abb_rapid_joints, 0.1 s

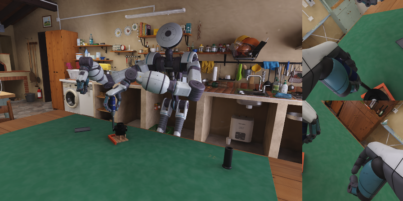R joints 76 47 -32 91 63 -79 0, 825 -336 306, 0 0 -100, 91 42 0, 0, tips 24 46 134, 27 71 136, 8 54 93. L joints 89 22 -66 93 47 -71 34, 800 -92 230, 3 -2 -100, -86 50 -3, 26, tips 21 -34 153, 33 -80 154, 9 -82 154. Torso joints 482. Base. Camera 1669 665 531, -86 -46 -21, -48 88 2
T_ROB_R: MoveAbsJ [75.8,46.6,-32.5,90.9,62.9,-79.4,0.0], vmax, fine, tool0;
T_ROB_R: g_MoveTo 0.0;
T_ROB_R: Set_thumb [24.3,45.8,133.5];
T_ROB_R: Set_index [27.0,71.4,135.7];
T_ROB_R: Set_middle [8.5,54.0,92.6];
T_ROB_L: MoveAbsJ [88.7,21.9,-66.5,92.6,46.6,-71.1,34.1], vmax, fine, tool0;
T_ROB_L: g_MoveTo 26.5;
T_ROB_L: Set_thumb [20.7,-34.0,153.0];
T_ROB_L: Set_index [33.2,-79.7,154.4];
T_ROB_L: Set_middle [9.1,-82.0,154.0];
Set_torso [481.7];
Set_base [0.0,0.0,0.0];

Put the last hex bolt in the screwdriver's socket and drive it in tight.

T_ROB_R: Set_thumb [24.2,45.8,133.5];
T_ROB_R: Set_index [27.0,71.2,135.6];
T_ROB_R: Set_middle [8.4,54.0,92.8];
T_ROB_L: MoveAbsJ [88.4,21.9,-66.6,92.5,46.3,-70.9,34.0], vmax, fine, tool0;
T_ROB_L: g_MoveTo 11.7;
T_ROB_L: Set_thumb [22.2,-60.9,144.1];
T_ROB_L: Set_index [31.3,-68.5,151.3];
T_ROB_L: Set_middle [8.7,-65.9,147.1];
Set_base [-0.1,0.0,0.0];
